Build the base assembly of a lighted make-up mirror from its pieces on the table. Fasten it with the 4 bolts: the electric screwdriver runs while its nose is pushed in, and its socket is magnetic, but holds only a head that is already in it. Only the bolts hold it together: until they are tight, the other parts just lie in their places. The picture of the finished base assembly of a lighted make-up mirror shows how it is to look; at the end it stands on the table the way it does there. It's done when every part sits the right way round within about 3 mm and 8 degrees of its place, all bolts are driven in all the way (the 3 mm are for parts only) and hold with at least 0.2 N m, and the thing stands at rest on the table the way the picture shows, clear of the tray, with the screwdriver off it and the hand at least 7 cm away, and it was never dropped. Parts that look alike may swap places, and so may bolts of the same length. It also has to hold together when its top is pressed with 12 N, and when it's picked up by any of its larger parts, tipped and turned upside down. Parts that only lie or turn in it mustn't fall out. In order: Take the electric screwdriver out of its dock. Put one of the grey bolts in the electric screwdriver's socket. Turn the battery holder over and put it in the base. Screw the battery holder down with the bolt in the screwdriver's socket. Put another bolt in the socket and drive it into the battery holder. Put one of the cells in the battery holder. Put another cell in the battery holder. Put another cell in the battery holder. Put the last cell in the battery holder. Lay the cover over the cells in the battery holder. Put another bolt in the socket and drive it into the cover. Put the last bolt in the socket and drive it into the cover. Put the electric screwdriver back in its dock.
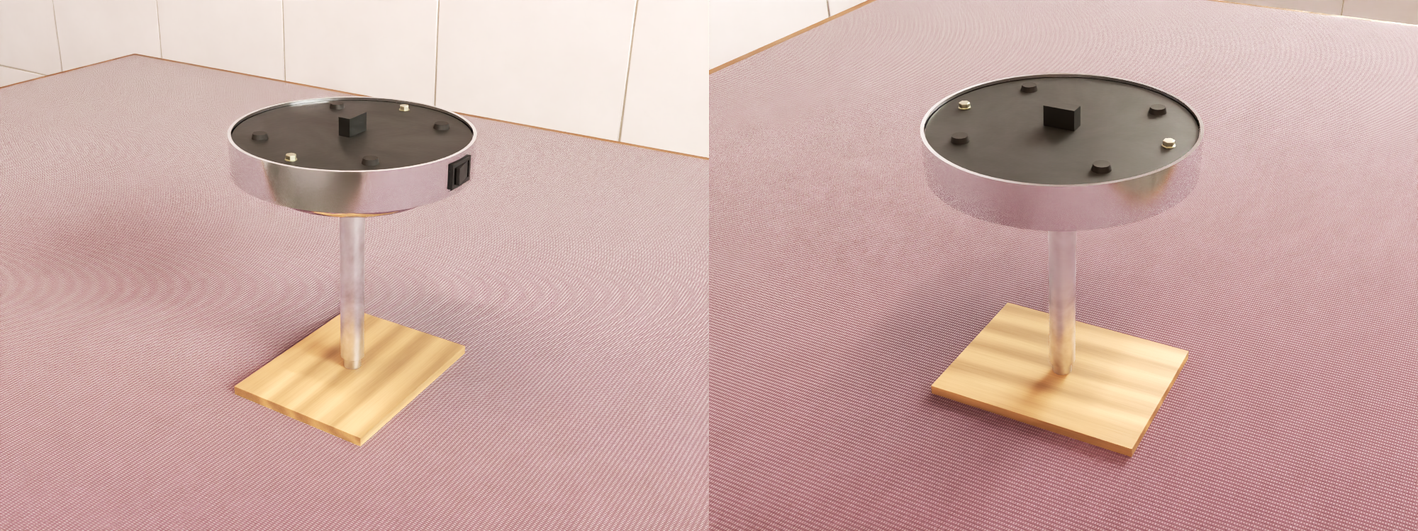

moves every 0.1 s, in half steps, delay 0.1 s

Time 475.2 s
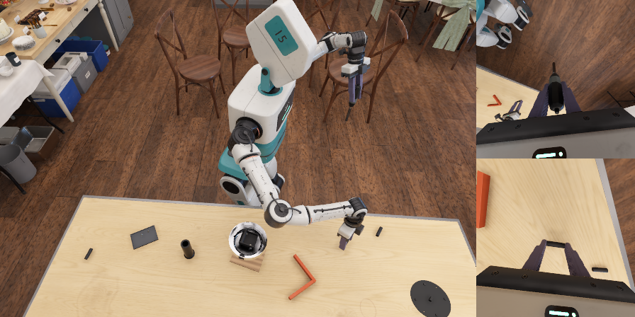C551 R609810379507599493567501574048e530731372 L630723514518595476582499557030e612700596

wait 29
R492494498500498500500
R477484493501494502500
R458470489503490501500
R439456486503484501500
R427448482502482503500
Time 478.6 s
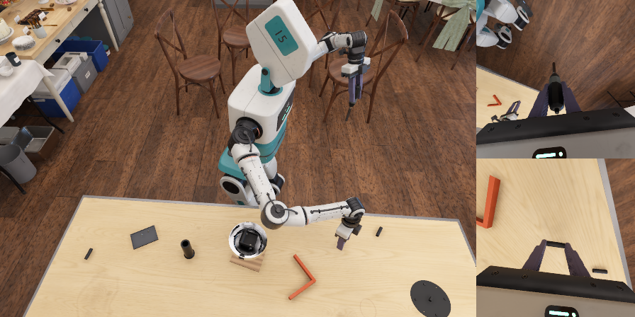C551 R604807378507600494564500577048e525730370 L630723514518595476582499557030e612700596

R422444480503482505500
R423442482503482505500
R428444483503480505500
R428444483503480505500e435466491
R423444486503480505500
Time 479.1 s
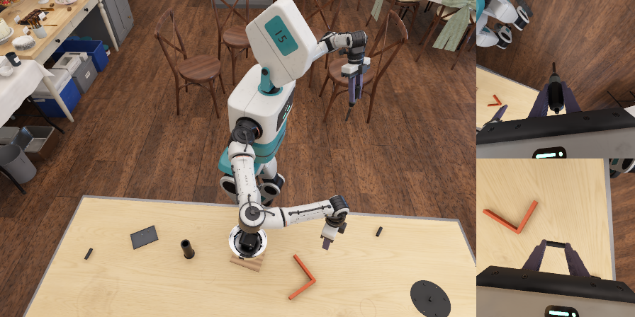C551 R583792373505600497550500587048e505722364 L629723514518595476582499557030e612700596

R422448488503482505500
R422450488501482506500
R422450485501480506500
R421452483503480505500
R427454482502484503500
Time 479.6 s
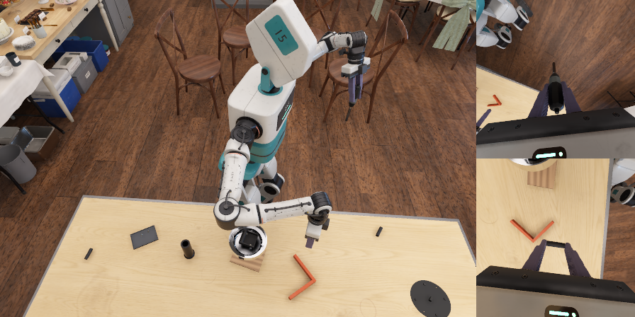C551 R562777369502600499533500595048e486714364 L630723514518595476582499557030e612700596

R439460481500486504500
R453468485500488504500
R468476490502490503500
R481484493
R491494496
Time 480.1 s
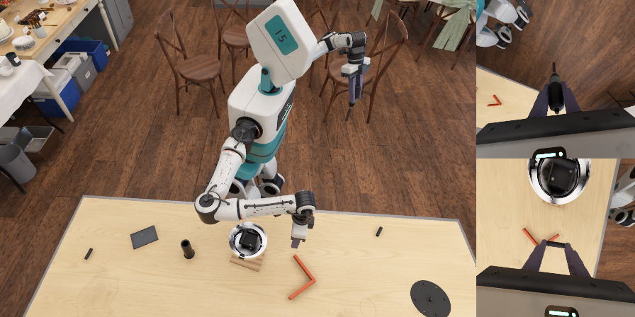C551 R547767365499600500520500598048e473711367 L630723514518595476582499557030e612700596

hold
hold
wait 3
B499500499
R494500499 L501498494500502500500 B490500489
R475500494500504500500 L501498478500506500500 B476501473
